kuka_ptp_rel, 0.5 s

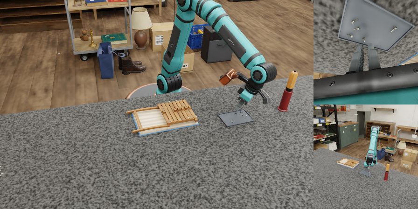R joints -2 10 105 -7 83 161, 660 -9 50, -31 -13 -94, 39 -92 0, 11. Base. Camera 1378 -928 855, -69 43 -58, 53 85 0

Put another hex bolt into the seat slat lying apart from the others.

PTP_REL {A1 0.12, A2 0.21, A3 1.64, A4 -0.07, A5 -1.85, A6 0.13}
